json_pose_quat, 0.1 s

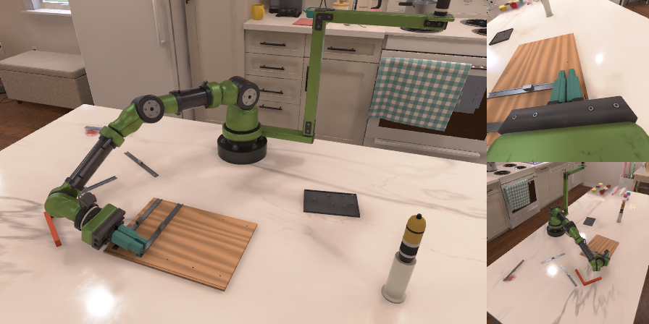R 516 -72 28, 2 95 -32, 100 -3 -1, 6. Camera 988 351 632, -79 -28 -54, -33 95 -1
{"arm": {"position": [0.516, -0.072, 0.028], "rotation": [0.407, -0.585, -0.566, -0.415], "gripper": 0.006}}

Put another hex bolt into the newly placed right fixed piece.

{"arm": {"position": [0.516, -0.072, 0.027], "gripper": 0.021}}
